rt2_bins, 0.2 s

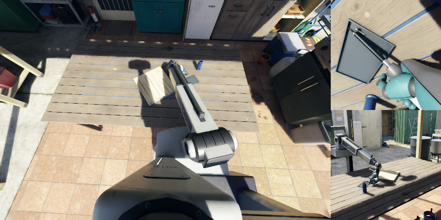R 738 -21 40, 34 -93 -16, 13 21 -97, 0, tips 36 65 102, 18 32 74, 5 29 74, -8 26 68, -20 28 68. Base. Camera 10 173 884, 36 1 -93, 3 -100 0

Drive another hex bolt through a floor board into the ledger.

0 128 128 128 128 128 128 255 128 128 128 128 128 128 128 128 128 128 128 128 128 128 128 128 128 128
